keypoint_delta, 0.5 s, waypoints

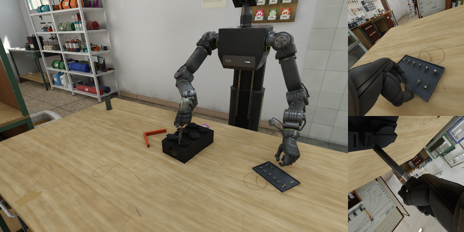R -20 375 756, -78 -4 -62, 59 25 -76, 0, tips 31 55 86, 16 28 63, 5 26 63, -7 23 60, -18 23 59. L 404 551 685, -34 94 2, 5 0 100, 4, tips 15 -28 90, 15 -52 91, 5 -37 62, -8 -34 56, -18 -33 50. Base. Camera 577, -2 42 91, 100 5 0

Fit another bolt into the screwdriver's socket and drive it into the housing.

R478491500501532499503528499t498504497i503509483m500512483r498514483l500511479 L500500500500500504499500495t501500500i499501500m500500500r500500500l500500500 B500500500
